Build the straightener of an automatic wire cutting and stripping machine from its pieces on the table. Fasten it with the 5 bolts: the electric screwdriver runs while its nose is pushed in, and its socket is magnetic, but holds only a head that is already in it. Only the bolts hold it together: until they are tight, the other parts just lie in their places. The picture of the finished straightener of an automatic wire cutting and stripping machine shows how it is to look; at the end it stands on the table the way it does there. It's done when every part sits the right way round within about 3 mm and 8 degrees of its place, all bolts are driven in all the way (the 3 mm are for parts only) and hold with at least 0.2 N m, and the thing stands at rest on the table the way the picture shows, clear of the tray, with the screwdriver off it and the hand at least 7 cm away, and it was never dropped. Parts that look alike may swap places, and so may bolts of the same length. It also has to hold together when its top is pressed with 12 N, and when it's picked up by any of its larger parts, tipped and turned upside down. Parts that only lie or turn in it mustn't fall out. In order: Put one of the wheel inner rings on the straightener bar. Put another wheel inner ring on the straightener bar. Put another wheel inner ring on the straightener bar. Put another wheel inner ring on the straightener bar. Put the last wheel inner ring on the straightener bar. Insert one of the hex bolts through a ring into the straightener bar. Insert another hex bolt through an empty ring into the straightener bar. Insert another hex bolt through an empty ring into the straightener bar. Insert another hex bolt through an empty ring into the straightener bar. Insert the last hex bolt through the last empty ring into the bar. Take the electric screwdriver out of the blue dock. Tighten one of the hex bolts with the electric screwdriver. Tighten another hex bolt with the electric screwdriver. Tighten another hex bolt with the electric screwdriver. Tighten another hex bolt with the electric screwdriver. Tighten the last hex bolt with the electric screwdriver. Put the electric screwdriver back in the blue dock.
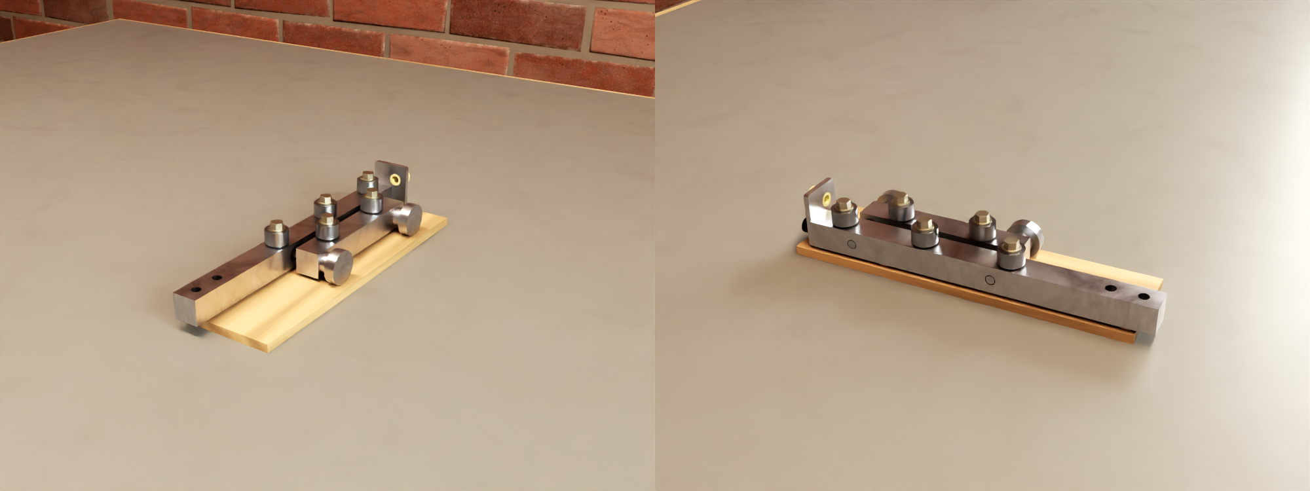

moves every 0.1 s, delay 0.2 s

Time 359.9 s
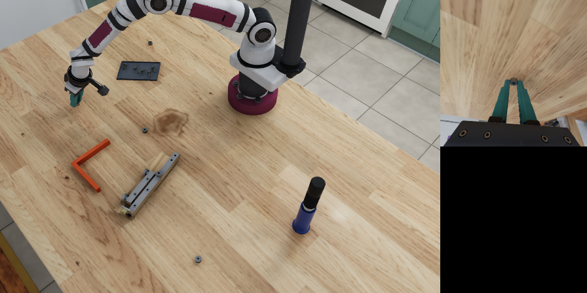C554 R376727462460590518457499410016

R533490465
R534493465
R534496464
R534497463
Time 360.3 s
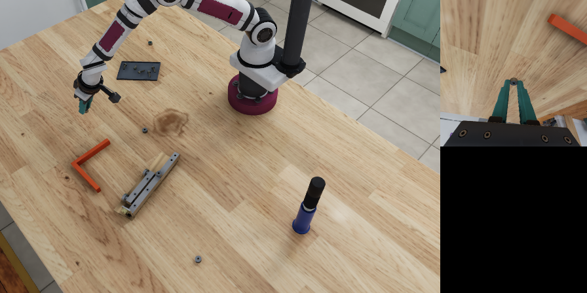C554 R390722448459590518457499410016

R534496462
R533496461
R533498461
R533499462
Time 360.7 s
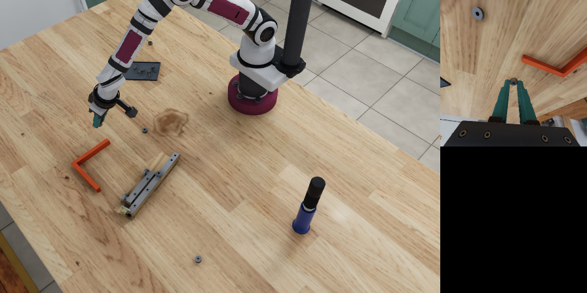C554 R405720432460590519457499410016

R533501463
R534501463
R535500463
R535501462
